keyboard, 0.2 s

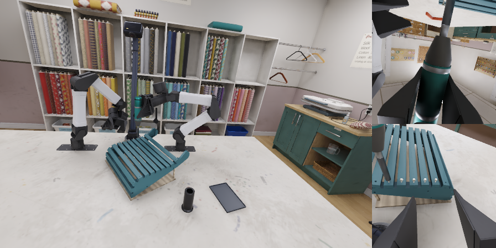R -334 412 860, 39 41 -83, -75 -38 -54, 62. L -232 326 854, -73 23 -64, 65 -4 -76, 37. Camera 556, 4 37 93, 99 -11 0

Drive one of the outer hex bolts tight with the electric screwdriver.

R> x1 L> x10
